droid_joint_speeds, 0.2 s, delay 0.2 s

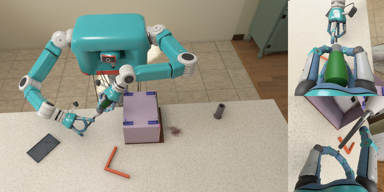R joints 40 45 -31 99 95 -59 40, 504 -125 110, 18 83 -54, 98 -14 11, 0, tips 0 -5 110, 76 0 122, 0 6 110, -75 0 122. L joints 91 43 -67 104 -90 56 -57, 470 -25 241, 20 -60 -77, -78 -58 25, 29, tips 0 23 122, 21 0 123, 0 -19 122, -21 0 122. Torso joints 372. Base. Camera 1139 148 1088, -65 2 -76, 5 100 -1

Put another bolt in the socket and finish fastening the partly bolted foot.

[0.01, 0.01, 0.00, 0.03, -0.01, 0.00, 0.04, 1.00, 0.000, 0.000, 0.000, 0.000, 0.000, 0.000, 0.000, 0.000, 0.000, 0.000, 0.000, 0.000, 0.00, 0.00, 0.00, 0.00, 0.00, 0.00, 0.01, 0.89, 0.000, 0.000, 0.000, 0.000, 0.000, 0.000, 0.000, 0.000, 0.000, 0.000, 0.000, 0.000, 0.000, 0.000, 0.000, 0.00]
